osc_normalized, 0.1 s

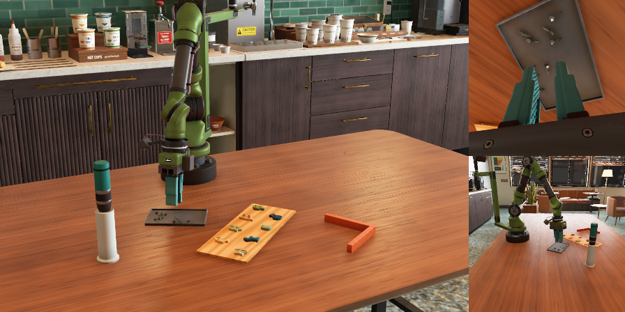R 88 -314 53, 0 -13 -99, -6 99 -13, 21. Camera 664 -1599 605, -29 91 -30, 95 31 0

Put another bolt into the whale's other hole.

[-0.005, 0.000, -0.013, -0.004, -0.003, -0.009, 0.55]
